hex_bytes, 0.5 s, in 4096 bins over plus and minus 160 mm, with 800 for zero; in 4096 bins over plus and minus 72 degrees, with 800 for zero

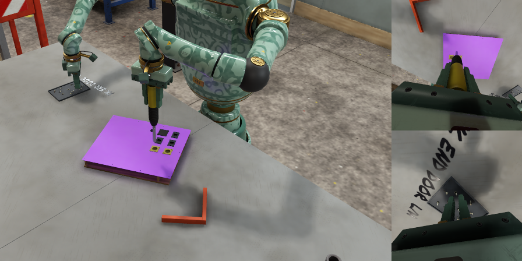R -463 942 1463, 0 100 0, 18 0 -98, 11. L -100 700 1006, 1 100 0, -92 0 39, 30. Base. Camera 972, 3 63 78, 100 -4 0

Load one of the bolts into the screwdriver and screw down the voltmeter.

800800800800800800E6E773A1280B8067F9815D17800800800
